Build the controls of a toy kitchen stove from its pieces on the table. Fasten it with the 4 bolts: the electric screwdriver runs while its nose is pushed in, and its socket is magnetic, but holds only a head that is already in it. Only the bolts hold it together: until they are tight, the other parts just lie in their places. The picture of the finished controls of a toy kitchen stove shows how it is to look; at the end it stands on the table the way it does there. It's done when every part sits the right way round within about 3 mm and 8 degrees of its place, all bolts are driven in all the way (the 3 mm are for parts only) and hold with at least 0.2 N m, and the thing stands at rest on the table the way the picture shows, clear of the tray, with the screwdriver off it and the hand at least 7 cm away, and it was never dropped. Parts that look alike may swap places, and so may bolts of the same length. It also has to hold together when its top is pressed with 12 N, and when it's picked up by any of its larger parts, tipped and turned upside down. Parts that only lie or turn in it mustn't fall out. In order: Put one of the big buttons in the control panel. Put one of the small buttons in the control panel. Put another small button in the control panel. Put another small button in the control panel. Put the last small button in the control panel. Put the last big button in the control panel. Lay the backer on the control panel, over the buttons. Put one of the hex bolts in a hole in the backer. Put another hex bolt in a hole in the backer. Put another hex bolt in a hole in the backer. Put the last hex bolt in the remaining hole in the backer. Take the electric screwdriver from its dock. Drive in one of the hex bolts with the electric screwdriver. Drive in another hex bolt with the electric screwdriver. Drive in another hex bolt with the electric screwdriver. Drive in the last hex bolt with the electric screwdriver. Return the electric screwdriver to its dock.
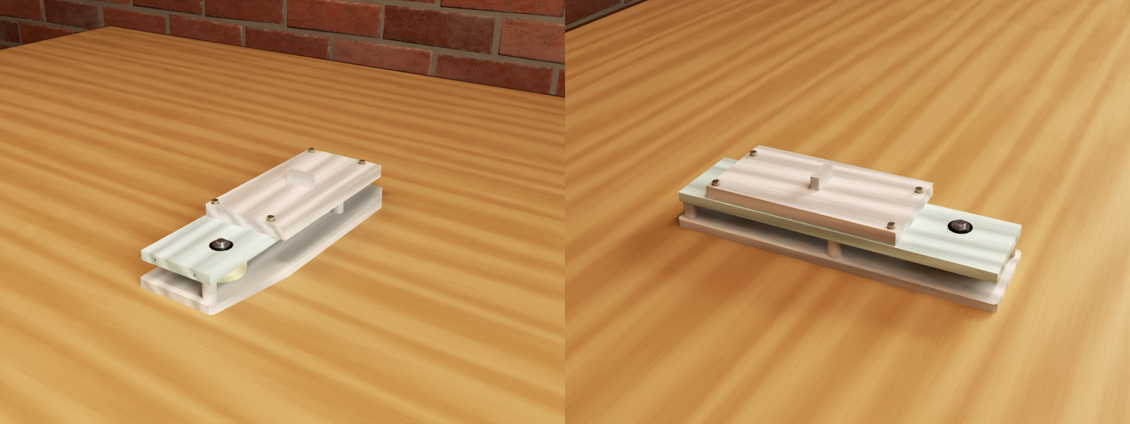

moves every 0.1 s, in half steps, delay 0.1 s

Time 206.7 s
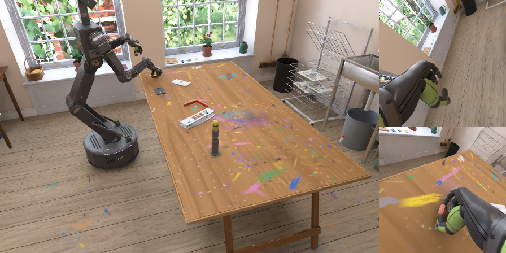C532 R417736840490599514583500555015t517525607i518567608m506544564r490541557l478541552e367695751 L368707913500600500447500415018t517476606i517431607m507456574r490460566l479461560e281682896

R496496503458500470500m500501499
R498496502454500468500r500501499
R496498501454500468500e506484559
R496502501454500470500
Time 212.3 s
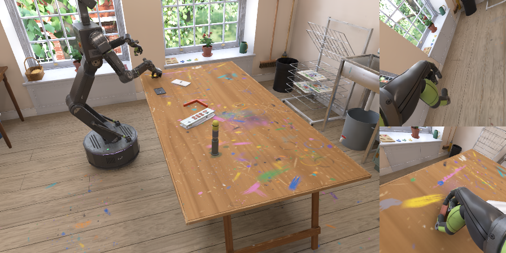C532 R416738841482595526582500557014t518525607i517566608m506543567r490540559l479540554e371694746 L368707913500600500447500415018t517476606i517431607m507456574r490460566l479461560e281682896

R498498498496500497500r500501498l500501498
R498496500485498490500t499506497m500501498
R498494502474498480500r500501499l500501499
R498494502465500475500m500501499
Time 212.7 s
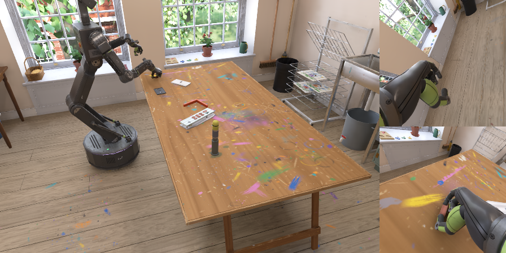C532 R416738841485597521582500557014t518525607i517566608m506544564r490541557l478541552e371693747 L368707913500600500447500415018t517476606i517431607m507456574r490460566l479461560e281682896

R496494501459500472500r499501499
R496494501458500470500r499501499
R498494502456500468500
R498498502454500468500
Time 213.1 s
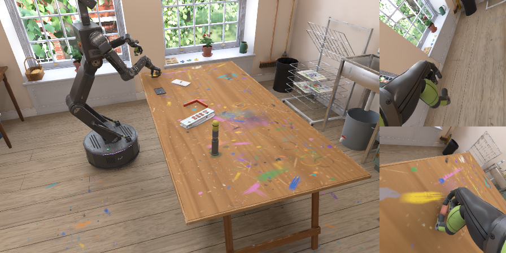C532 R416737841505600493582500557015t517526607i517566608m506545563r490542556l478542551e371693756 L368707913500600500447500415018t517476606i517431607m507456574r490460566l479461560e281682895

R498498502454500468500e504484561
R498500502456500470500r500501500
R498500500459500472500
R496502499465500475500
